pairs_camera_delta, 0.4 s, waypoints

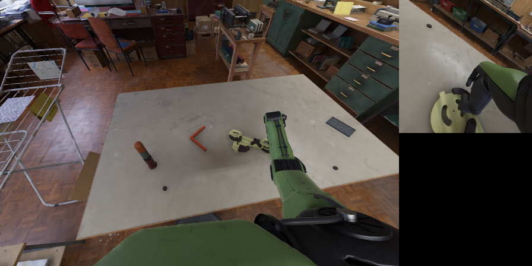R 423 98 773, 8 45 89, 36 82 -44, 11, tips 18 28 106, 18 66 108, 7 43 74, -10 40 66. Base. Head -5 54. Camera 1467, 0 -59 -81

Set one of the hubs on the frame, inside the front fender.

position x=+0 y=-14 z=-18 rotation rx=+7.5 ry=+0.3 rz=-7.0 grip=-1 thumb thumb_x=+0 thumb_y=+0 thumb_z=+0 index index_x=+0 index_y=+0 index_z=+0 middle middle_x=+0 middle_y=+0 middle_z=+0 ring ring_x=+0 ring_y=+0 ring_z=-1 | base forward=+0 left=+0 turn_left=+0.0
